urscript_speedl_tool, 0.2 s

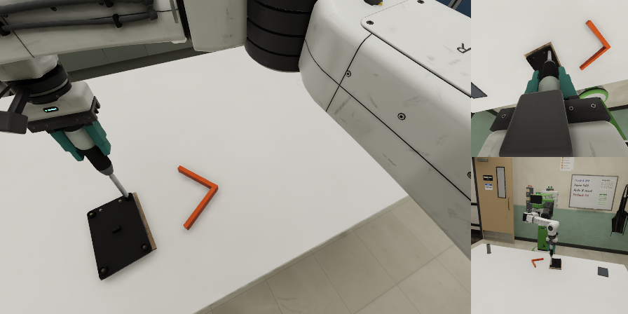R -278 309 261, 3 100 -8, 95 0 30, 37. Base. Head -25 52. Camera 506, 0 79 62, 100 0 0

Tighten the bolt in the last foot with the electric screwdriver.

speedl(in_tool([-0.003, -0.003, 0.014, 0.00, 0.00, 0.00]), a=5)
rq_move(255)
set_base([0.000, 0.000, 0.00])
set_head([0.00, 0.00])
